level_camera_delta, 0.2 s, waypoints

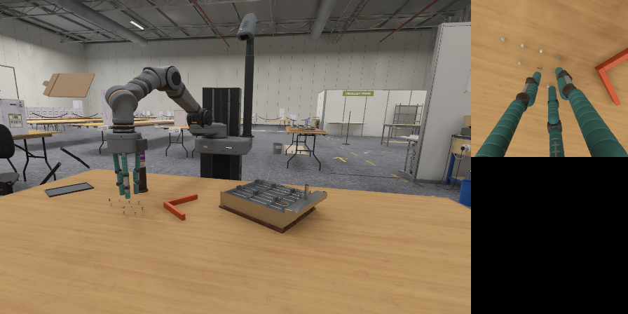R -352 266 714, 0 100 0, 66 0 75, 34. Base. Camera 1086, 0 19 98, 100 -2 0

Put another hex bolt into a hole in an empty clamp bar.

R500500500 B500501500
